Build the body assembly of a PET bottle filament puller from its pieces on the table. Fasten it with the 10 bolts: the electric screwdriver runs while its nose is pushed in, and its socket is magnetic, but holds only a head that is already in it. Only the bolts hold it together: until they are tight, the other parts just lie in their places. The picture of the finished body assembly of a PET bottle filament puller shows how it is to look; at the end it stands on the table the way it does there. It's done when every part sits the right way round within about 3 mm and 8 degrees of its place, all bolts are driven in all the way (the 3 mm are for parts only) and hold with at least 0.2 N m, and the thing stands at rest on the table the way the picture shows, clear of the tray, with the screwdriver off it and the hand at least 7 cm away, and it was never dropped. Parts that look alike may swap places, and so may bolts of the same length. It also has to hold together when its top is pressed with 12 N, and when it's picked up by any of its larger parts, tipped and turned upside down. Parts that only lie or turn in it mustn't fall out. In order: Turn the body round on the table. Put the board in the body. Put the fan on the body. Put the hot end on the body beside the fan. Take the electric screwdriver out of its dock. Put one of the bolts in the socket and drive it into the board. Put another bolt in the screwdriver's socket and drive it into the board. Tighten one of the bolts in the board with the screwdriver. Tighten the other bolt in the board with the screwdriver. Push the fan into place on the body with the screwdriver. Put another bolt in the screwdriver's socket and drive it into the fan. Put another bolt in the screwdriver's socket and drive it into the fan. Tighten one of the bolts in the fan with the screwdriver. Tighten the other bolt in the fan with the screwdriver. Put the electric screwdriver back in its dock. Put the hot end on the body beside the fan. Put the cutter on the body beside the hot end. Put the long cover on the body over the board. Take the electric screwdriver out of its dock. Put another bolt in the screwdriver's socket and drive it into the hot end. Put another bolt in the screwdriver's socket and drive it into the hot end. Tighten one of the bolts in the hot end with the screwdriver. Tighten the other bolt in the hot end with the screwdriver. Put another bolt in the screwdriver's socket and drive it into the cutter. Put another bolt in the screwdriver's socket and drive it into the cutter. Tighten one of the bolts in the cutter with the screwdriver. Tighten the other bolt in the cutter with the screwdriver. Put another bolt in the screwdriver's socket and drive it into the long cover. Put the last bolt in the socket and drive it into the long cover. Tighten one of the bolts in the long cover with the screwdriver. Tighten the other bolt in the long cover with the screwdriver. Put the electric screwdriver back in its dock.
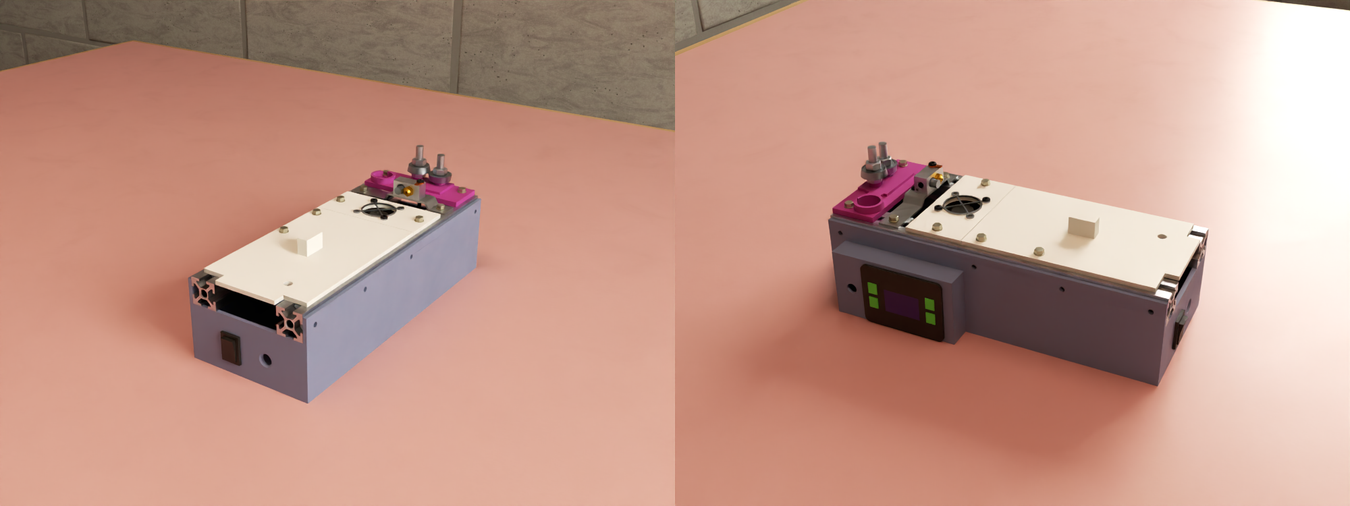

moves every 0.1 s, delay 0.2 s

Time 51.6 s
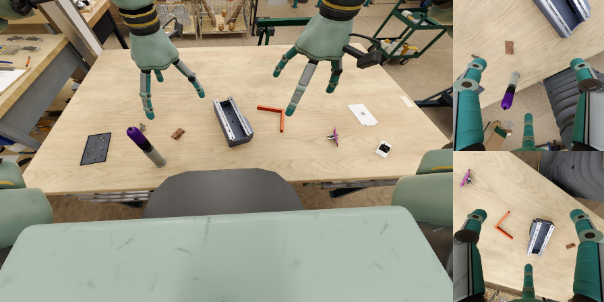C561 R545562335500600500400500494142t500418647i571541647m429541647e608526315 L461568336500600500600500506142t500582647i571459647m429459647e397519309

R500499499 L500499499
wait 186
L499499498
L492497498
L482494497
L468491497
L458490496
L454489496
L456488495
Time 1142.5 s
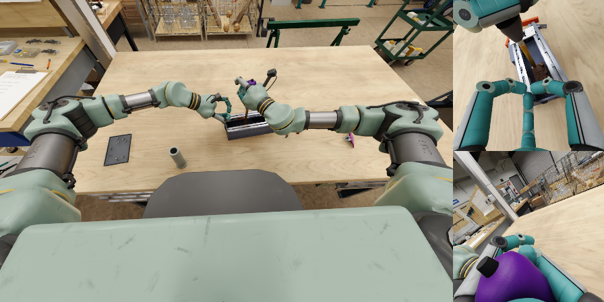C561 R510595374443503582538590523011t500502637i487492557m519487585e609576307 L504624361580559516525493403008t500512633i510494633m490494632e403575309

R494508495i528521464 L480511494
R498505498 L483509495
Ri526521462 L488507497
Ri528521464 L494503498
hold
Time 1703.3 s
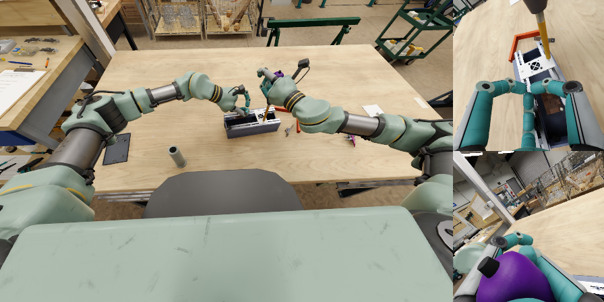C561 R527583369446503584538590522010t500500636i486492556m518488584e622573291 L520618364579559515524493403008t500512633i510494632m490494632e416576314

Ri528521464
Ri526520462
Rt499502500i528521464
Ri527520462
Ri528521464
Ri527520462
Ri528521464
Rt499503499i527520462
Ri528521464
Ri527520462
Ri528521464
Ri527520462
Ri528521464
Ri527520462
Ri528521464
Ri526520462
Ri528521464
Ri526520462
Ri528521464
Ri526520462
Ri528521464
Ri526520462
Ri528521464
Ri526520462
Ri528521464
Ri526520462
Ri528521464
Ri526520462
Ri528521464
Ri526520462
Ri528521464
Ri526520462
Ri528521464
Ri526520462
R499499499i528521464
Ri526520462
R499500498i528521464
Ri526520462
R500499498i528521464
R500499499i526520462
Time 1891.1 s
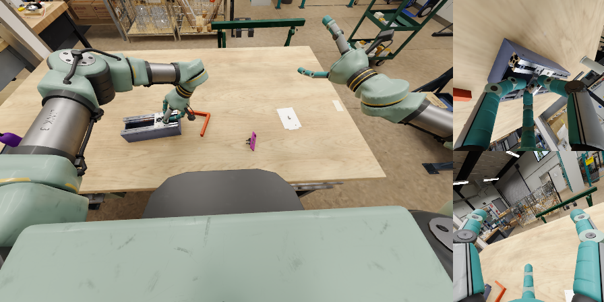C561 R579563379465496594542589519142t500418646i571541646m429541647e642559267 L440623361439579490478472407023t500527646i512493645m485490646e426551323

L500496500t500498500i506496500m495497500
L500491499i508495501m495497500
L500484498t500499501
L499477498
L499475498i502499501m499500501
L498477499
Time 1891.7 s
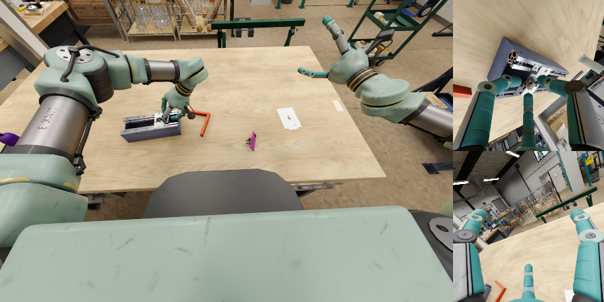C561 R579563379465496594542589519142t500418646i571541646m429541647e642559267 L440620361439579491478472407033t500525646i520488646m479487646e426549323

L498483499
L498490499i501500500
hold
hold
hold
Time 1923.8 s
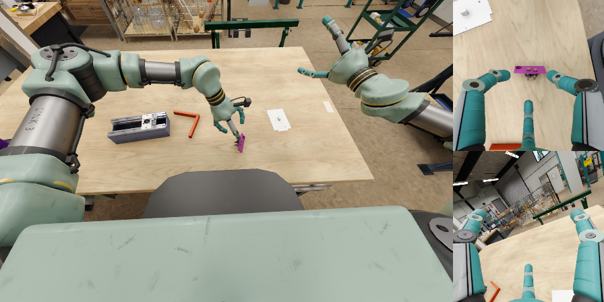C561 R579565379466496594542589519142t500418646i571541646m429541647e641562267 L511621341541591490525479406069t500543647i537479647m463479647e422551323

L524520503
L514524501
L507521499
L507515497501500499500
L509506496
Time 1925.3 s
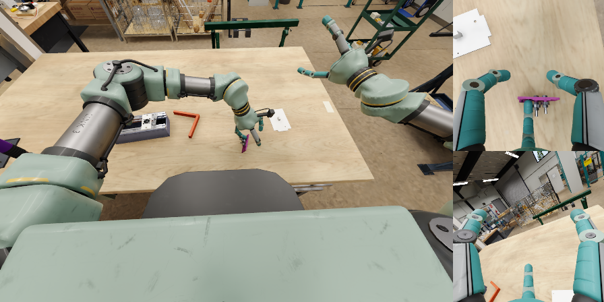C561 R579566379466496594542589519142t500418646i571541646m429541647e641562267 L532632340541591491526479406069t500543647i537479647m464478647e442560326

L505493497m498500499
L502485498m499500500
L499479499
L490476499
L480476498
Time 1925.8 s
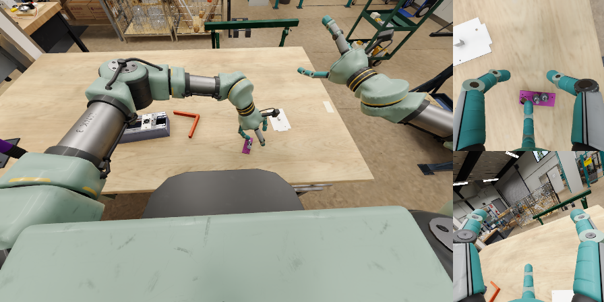C561 R579566379466496594542589519142t500418646i571541646m429541647e641562267 L535629339541591491526479406070t500543647i537479647m462478646e445559326

L469480496
L463485496
L466490497
L473493498
L485496498
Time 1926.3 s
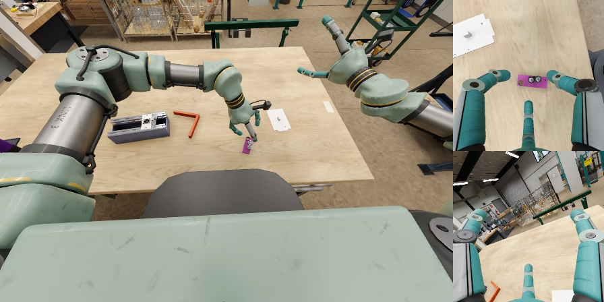C561 R579566379466496594542589519142t500418646i571541646m429541647e641562267 L524621339541591491526479406070t500543647i537479647m462478647e435553326

hold
L498499499
hold
hold
hold
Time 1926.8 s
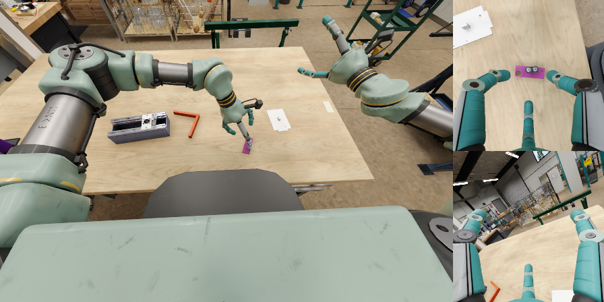C561 R580566379466496594542589519142t500418646i571541646m429541647e641562267 L519620339541591491526479406070t500543647i537479647m462478647e428551325

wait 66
L500498499500499501500t500495500i495502500m505502500
L502499498499495504500
L505499497498491508500t500491500i492505500m508505500
L509500496497485513500t500495500i496503500m504503500
L512500496497481516500t500495499i494504499m506504499
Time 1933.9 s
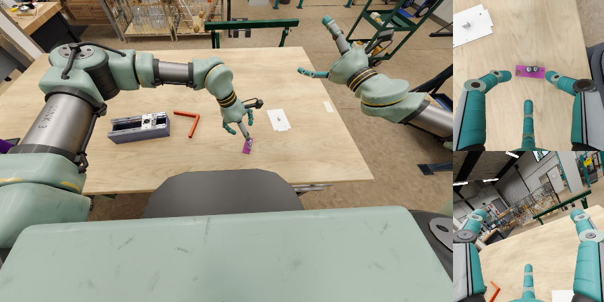C561 R579566379466496594542589519142t500418646i571541646m429541647e641562267 L519620339540591491528479406063t500539647i534480647m465480647e430551325

L514501496498476519500t500492498i490506497m510506497
L514502496498474520500t500490497i488507496m512507496
L513502496500476519500t500491498i490506497m510506497
L510501497501479516500t500494499i493504498m507504498
L507500497502485512500t500495499i495503499m505503499
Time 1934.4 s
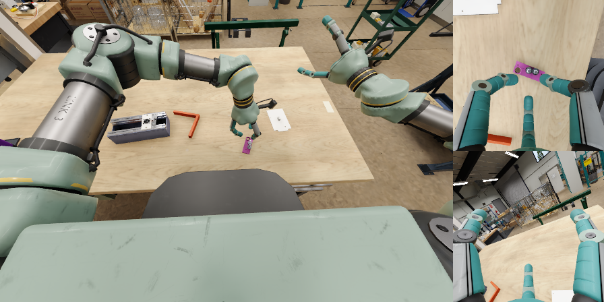C561 R579566379466496594542589519142t500418646i571541646m429541647e641562267 L525622338515599496563488424034t500526644i521488644m479488644e452542326

L504499498502489508500t500505503i507496504m494496504
L502499498501494504500i508495504
hold
L499499498
hold
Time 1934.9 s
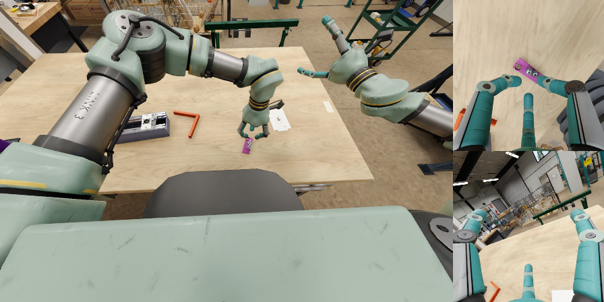C561 R579566379466496594542589519142t500418646i571541646m429541647e641562267 L527622337500600500578500437034t500526646i521488646m479488646e461540325

Lm499500500
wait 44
Lt500498500i499500500m502501500
L499504499t500497499i497502499m504502499
L499511500t500493498i492504497m508505497
L499518499t500492497i490506496m510506496
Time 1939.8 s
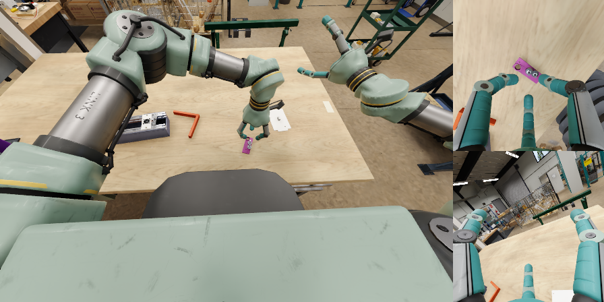C561 R579566379466496594542589519142t500418646i571541646m429541647e641562267 L527622337500600500578500438039t500527647i524486647m476486647e461540325

L499521499t500492497i490506496m510505496
L498521499t500496499i495503498m506503498
L498518499t500496499i496502499m504502499
L498514499i497502499m503502499
L499512498t500497499i497502499m503502499
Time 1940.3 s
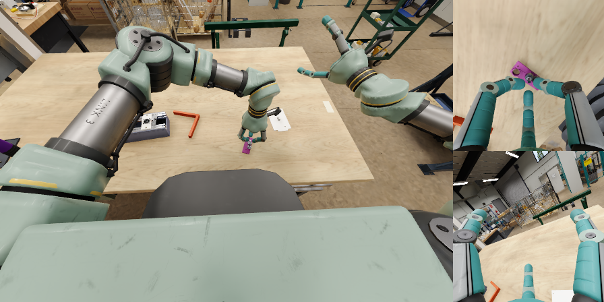C561 R579566379466496594542589519142t500418646i571541646m429541647e641562267 L527631337500600500578500438015t500518644i513493642m488493643e462545325

L499508498t500497500i497502500
Lt500506504i508495505m492495505
L499500499m491495505
hold
Li503498501
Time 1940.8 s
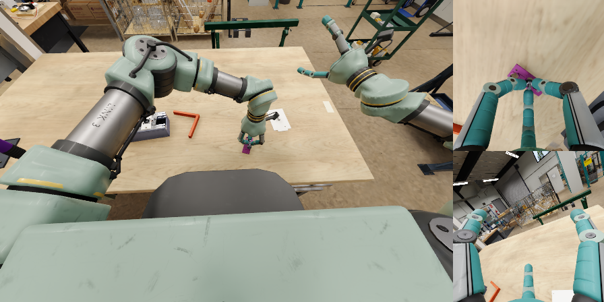C561 R579566379466496594542589519142t500418646i571541646m429541647e641562267 L527635337500600500578500438016t500518645i513492644m487492644e463549325

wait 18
Lt500498499i499501500m501501500
Lt500495498i496503498m505503498
Lt500492497i491505496m510505496
Lt500489495i487507493m513508493
Lm511506494
Lt500494498i493504497
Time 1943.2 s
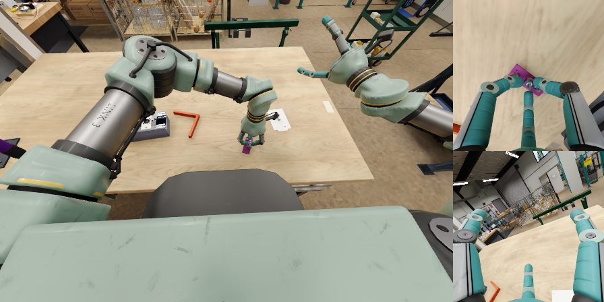C561 R579566379466496594542589519142t500418646i571541646m429541647e641562267 L527635337500600500578500438017t500517645i515492645m486492645e463549325

Lm504502498
Lm504502499
Lt500496498i495503498
Lm505503498
Lt500495498
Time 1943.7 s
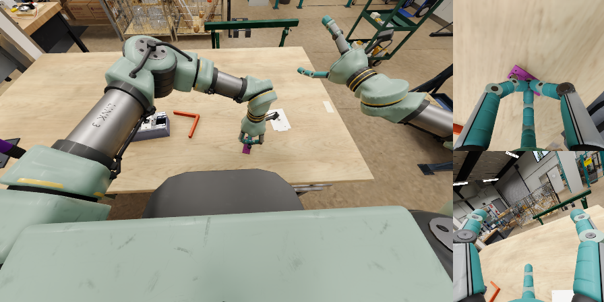C561 R579566379466496594542589519142t500418646i571541646m429541647e641562267 L527635337500600500578500438002t500510643i507495642m493496642e463549325

Li495504497
hold
hold
Li494504497
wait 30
Li494505496
hold
hold
hold
hold
hold
hold
hold
hold
hold
Lm504503498
hold
hold
hold
hold
hold
hold
hold
hold
hold
hold
hold
hold
hold
hold
hold
hold
hold
hold
hold
hold
hold
hold
hold
hold
hold
hold
Li493504496
hold
hold
hold
hold
L499495499i494505496
L499487499
L496477500
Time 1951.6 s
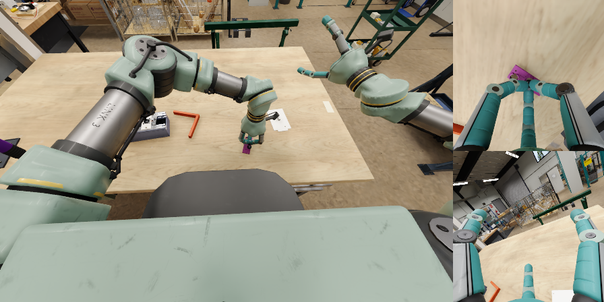C561 R579566379466496594542589519142t500418646i571541646m429541647e641562267 L527635337500600500578500438001t500510644i507495642m493496643e463549325

L490469501500499500500m505503497
L477469504500497500500
L462475508500495500500
L449482511500493500500
L444486513500492500500
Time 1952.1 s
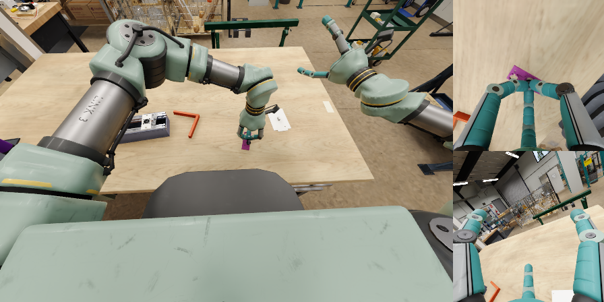C561 R579566379466496594542589519142t500418646i571541646m429541647e641562267 L524626338500600500579500439002t500510644i507496642m493496643e458542325

L443488513500491500500
L443488513499491500500
L442488513499491500500
L442488514500492501500
L442490514500492501500
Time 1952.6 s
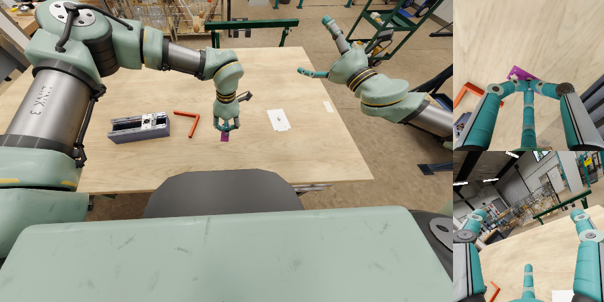C561 R579566379466496594542589519142t500418646i571541646m429541647e641562267 L500620344500600500586500449002t500510644i507496642m493496643e436536325

L443491515500492501500
L443491515500491500500
L442490514500492500500
L441491513500492500500
L442492514500492501500
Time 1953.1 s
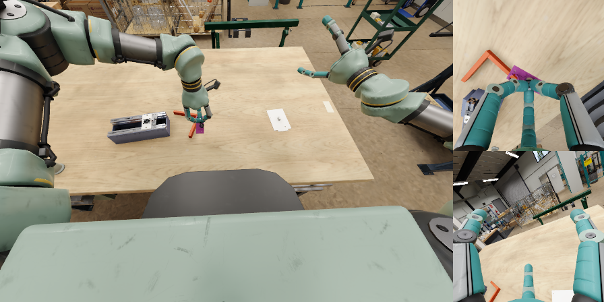C561 R579566379466496594542589519142t500418646i571541646m429541647e641562267 L474616351500600500592500461002t500510644i507496642m493496643e416532319

L443493515500491501500
L443494515500491501500
L445495513500492500500
L450497510500493500500
L462502506500495500500i495504496
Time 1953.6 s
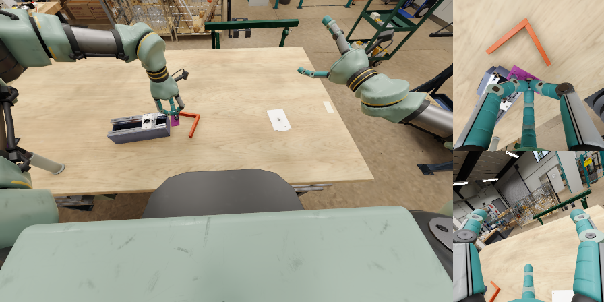C561 R580565379466496594542589519142t500418646i571541646m429541647e641562267 L448613359499600499596500474002t500510644i507496642m493496643e400531312

L478507503
L491509501
L497506500501499501500
hold
hold
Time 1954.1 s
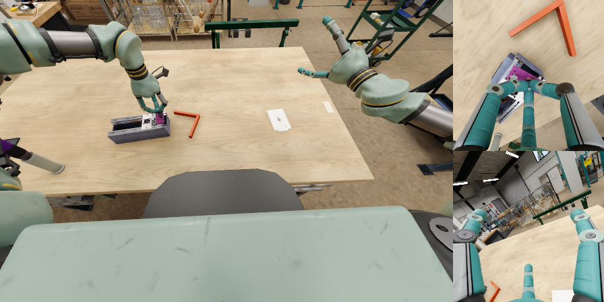C561 R580565379466496594542589519142t500418646i571541646m429541647e642562267 L433614362500600499598500480002t500510644i507496642m493496643e394533308

hold
hold
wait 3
Lm506503497
Li495504497
hold
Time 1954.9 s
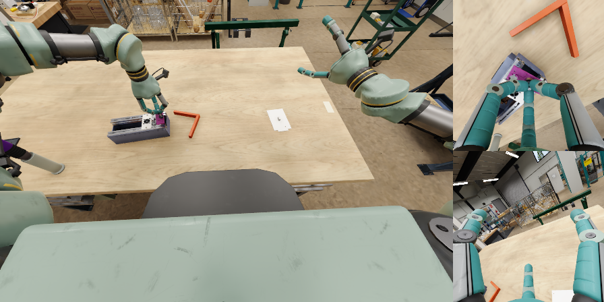C561 R580565379466496594542589519142t500418646i571541646m429541647e642562267 L433615362499600500598501481001t500510644i507496642m493497643e394533308

hold
hold
hold
Li495505497
hold
hold
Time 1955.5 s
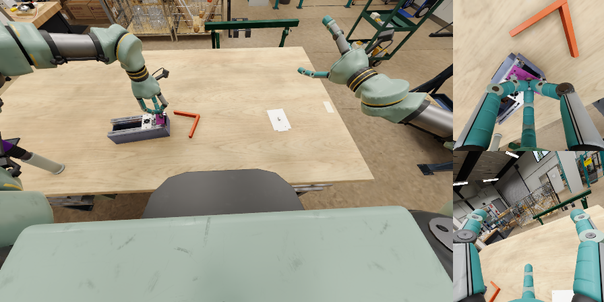C561 R580565379466496594542589519142t500418646i571541646m429541647e642562267 L433615362499600500598501481001t500510644i507496642m493496643e394533308

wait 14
L500499499499502499500m505503497
L500500500498504499500
L500502500497507499500
L499504500497508500500i494504497
L499506501497507500500
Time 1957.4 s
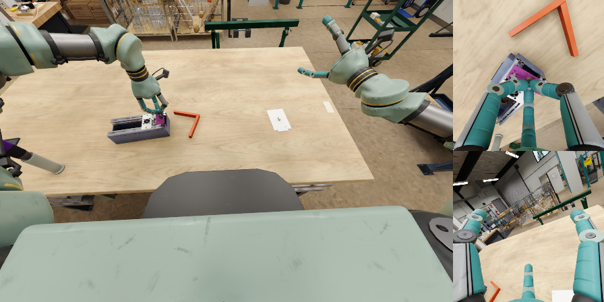C561 R580565379466496594542589519142t500418646i571541646m429541647e642562267 L433615363500600499598500479001t500511644i507496643m493497643e394534308

L499508500498505500500i494504496
L499509499
L499508498
L499505498i495504496
hold
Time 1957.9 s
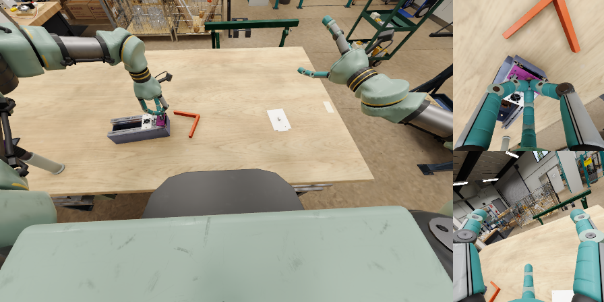C561 R580566379466496594542589519142t500418646i571541646m429541647e641562267 L433619363500600495595499470001t500511644i507496643m493497643e396536310

hold
hold
Lt499495498
Lt499495498
Lt499495498
hold
Lt499495497
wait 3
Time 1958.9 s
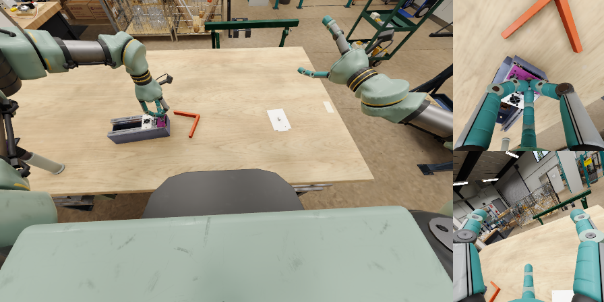C561 R580565379466496594542589519142t500418646i571541646m429541647e642562267 L433620363500600495595499470001t500511644i507496642m493497643e396537310

Li495504497
hold
hold
hold
Lt499495498
Lt499495498
hold
Lt499495497
hold
Lt499495497
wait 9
L499499499
R499499499 L499500499
hold
Lt499495498
Lt499495498
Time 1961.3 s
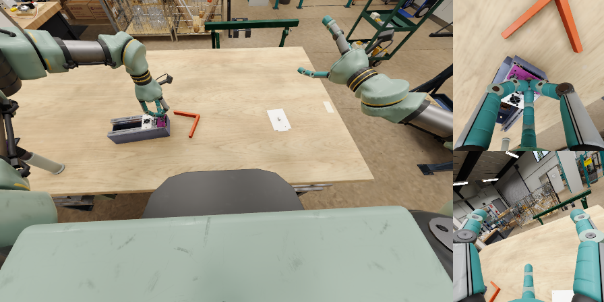C561 R580566379466496594542589519142t500418646i571541646m429541647e641562267 L433621363500600495595499470001t500510644i507496643m493497643e396537310

Lt499495498
Lt499495497
Lt499495497
Lt499495497
Lt499495498
Lt499495498
Lt499495498
Lt499495497
Lt499495497
Lt499495498i496504497
Lt500498499i498502499m502501499
Lt500501500i501500500m499500500
Lt500502500i502499500m498499500
L499499499t500502500
L499498499
L499497499
L500492498t500502501i502499502m497498502
L500487498t500503502i504497503m495497503
L500481499t500504502i505497503m495496503
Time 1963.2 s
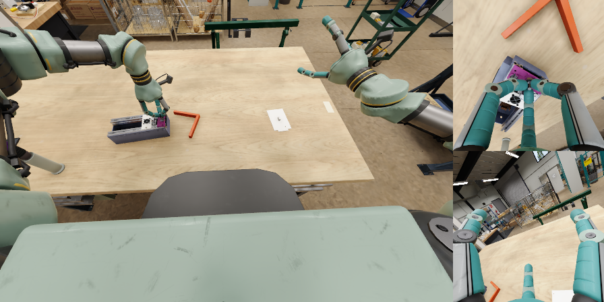C561 R580566379466496594542589519142t500418646i571541646m429541647e641562267 L433620363499600495595499470006t500513644i509495643m491496643e396537310

L499476499m496497502
L499476499i503498501
L499479499i502499501
L499487499t500501500m499499500
hold
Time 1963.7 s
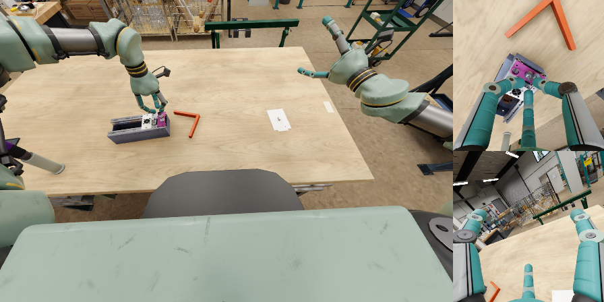C561 R580566379466496594542589519142t500418646i571541646m429541647e641562267 L433612363500600495595499470017t500517646i514492646m486492646e396532309

hold
hold
hold
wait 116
B500499500
B500494500
